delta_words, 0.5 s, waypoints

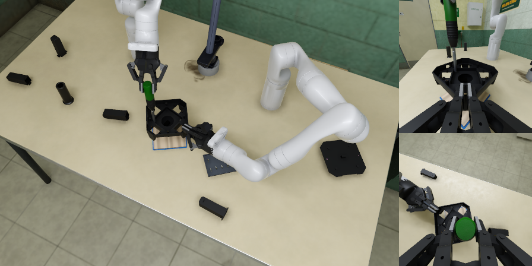R -170 916 744, -5 86 -50, -100 0 9, 31. L -36 1087 676, -75 20 63, 64 0 77, 5. Camera 1987, 0 85 52, 100 -1 0

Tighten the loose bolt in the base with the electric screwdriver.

R down 10 tipaway 0 close 31 L down 2 ccw 1 open 3
